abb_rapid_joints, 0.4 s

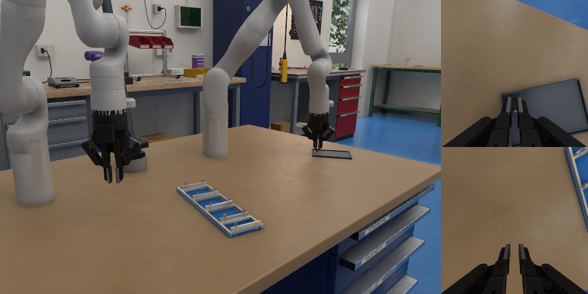R joints 26 15 8 128 -4 37 -55, 340 -230 130, 0 0 -100, 64 77 0, 14. L joints -41 37 5 120 35 21 78, 296 669 38, -11 25 -96, 92 40 0, 8. Camera 1093 -584 408, -71 65 -26, 67 74 1
T_ROB_R: MoveAbsJ [26.3,15.2,8.4,128.4,-3.8,36.7,-55.0], vmax, fine, tool0;
T_ROB_R: g_MoveTo 14.2;
T_ROB_L: MoveAbsJ [-40.6,36.6,5.0,120.2,34.8,21.0,78.3], vmax, fine, tool0;
T_ROB_L: g_MoveTo 7.7;

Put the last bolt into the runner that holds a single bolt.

T_ROB_L: MoveAbsJ [-40.0,37.7,5.8,120.2,35.3,19.9,77.5], vmax, fine, tool0;
T_ROB_L: g_MoveTo 8.8;
